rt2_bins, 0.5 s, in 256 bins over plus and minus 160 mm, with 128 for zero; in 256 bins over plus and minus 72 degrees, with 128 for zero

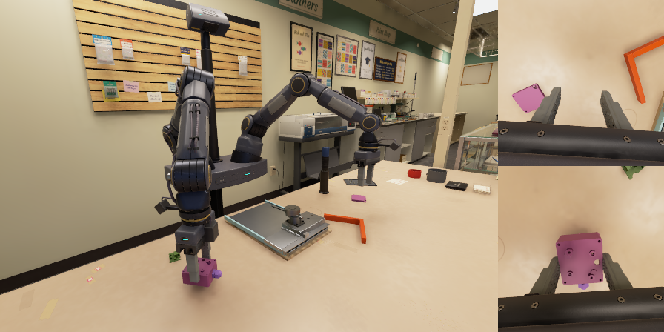R 558 -368 812, -1 0 -100, -65 76 0, 57. L 611 304 882, 3 -7 -100, 0 -100 7, 55. Base. Camera 995 -544 1163, -78 58 -24, 61 79 -4

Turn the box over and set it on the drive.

0 112 177 180 156 151 110 147 100 66 159 97 106 112 47 128 128 128
